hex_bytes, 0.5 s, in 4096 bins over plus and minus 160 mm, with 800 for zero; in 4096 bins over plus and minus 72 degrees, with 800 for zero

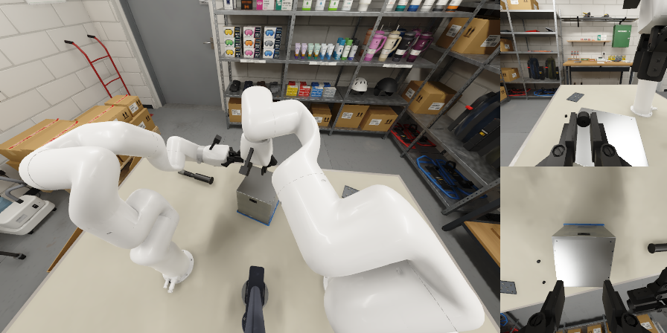R 25 445 418, 3 100 6, -91 0 42, 47. L -52 512 536, 99 0 -12, -12 0 -99, 16. Camera 1568, 0 73 68, 100 0 0

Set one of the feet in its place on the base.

80080080080080080077675B840B9B800800800E61
